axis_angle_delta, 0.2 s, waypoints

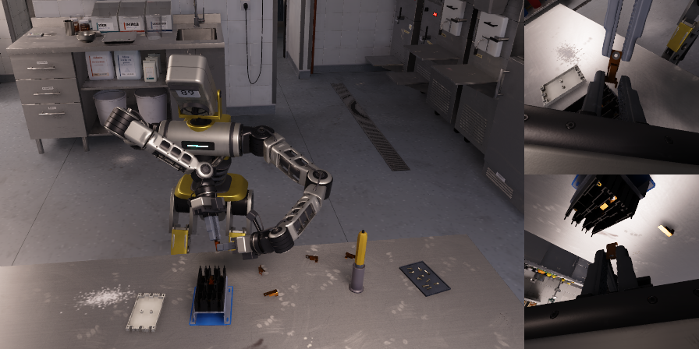R 435 110 950, 62 27 -73, -74 49 -45, 13. L 465 142 934, -31 -85 -42, -75 49 -45, 19. Base. Camera 1653 369 1864, -87 -8 -49, -9 100 0

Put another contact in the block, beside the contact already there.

right position: 0.0 0.0 0.0; gripper: 0.9
left position: 0.0 0.0 0.0; gripper: 1.0
base: 0.0 0.0 0.0
